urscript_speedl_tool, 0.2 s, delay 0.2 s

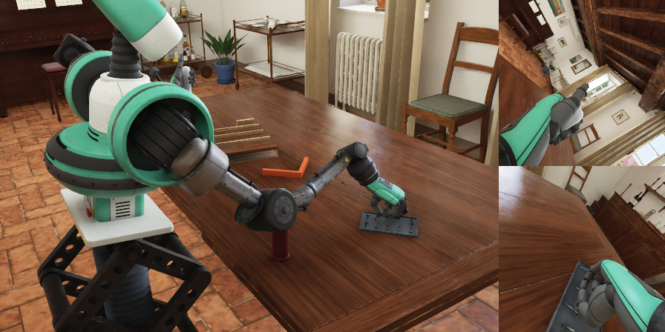R 351 700 1146, 2 100 0, 95 -2 -32, 0, tips 18 41 105, 19 53 107, 7 45 62, -10 43 56, -22 42 51. L -204 413 1794, 90 -25 35, 37 6 -93, 0, tips 67 -95 79, 21 -37 81, 5 -30 70, -11 -29 68, -27 -37 72. Base. Camera 706, -2 41 91, 100 4 0

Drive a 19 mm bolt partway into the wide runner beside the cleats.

speedl(in_tool([0.000, 0.000, 0.000, 0.00, 0.00, 0.00]), a=5) # right
rq_move(255) # right
set_thumb([0.000, 0.000, 0.000]) # right
set_index([0.000, 0.000, 0.000]) # right
set_middle([0.000, 0.000, 0.000]) # right
set_ring([0.000, 0.000, 0.000]) # right
set_little([0.000, 0.000, 0.000]) # right
speedl(in_tool([0.000, 0.000, 0.000, 0.00, 0.00, 0.00]), a=5) # left
rq_move(255) # left
set_thumb([0.000, 0.000, 0.000]) # left
set_index([0.000, 0.000, 0.000]) # left
set_middle([0.000, 0.000, 0.000]) # left
set_ring([0.000, 0.000, 0.000]) # left
set_little([0.000, 0.000, 0.000]) # left
set_base([0.000, 0.000, 0.00])
